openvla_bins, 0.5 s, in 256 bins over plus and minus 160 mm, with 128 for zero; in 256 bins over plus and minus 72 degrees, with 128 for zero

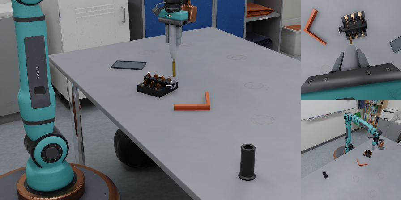R 91 -234 1965, 3 92 40, -78 -23 59, 37. Base. Camera 764, -3 -92 -40

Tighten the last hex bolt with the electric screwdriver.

123 135 124 128 128 128 0 128 128 128
